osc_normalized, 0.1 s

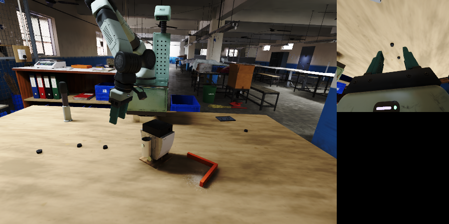R 434 -71 162, -7 -23 -97, 97 -26 0, 54. Camera 1076 125 413, -95 1 -32, 0 100 4

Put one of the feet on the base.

[-0.040, -0.085, -0.084, 0.071, -0.014, 0.055, 0.03]
